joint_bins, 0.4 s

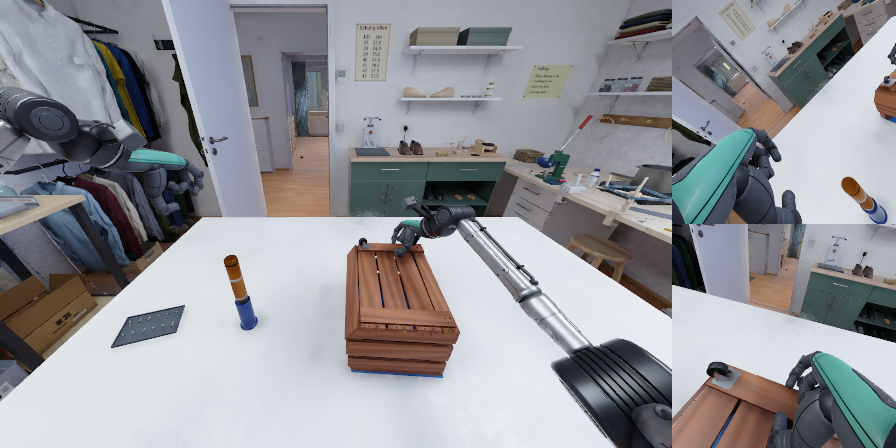R joints 60 26 -32 66 51 -63 27, 699 -174 928, 2 44 -90, 100 -6 -1, 20, tips 16 22 107, 17 70 108, 6 45 63, -10 43 56, -22 42 51. L joints 70 61 -32 101 70 -80 13, 568 306 1138, 17 -5 -98, -95 25 -18, 25, tips 16 -19 107, 16 -75 108, 7 -44 74, -10 -40 66, -21 -39 60. Torso joints 251. Base. Head 0 23. Camera 146 0 1330, 87 0 -49, 0 -100 0

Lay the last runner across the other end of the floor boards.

127 128 128 127 128 130 127 13 128 128 128 128 128 128 128 128 128 128 128 128 128 128 128 128 128 128 128 128 128 128 66 128 128 128 128 128 128 128 128 128 128 128 128 128 128 128 128 128 128 128 128 128
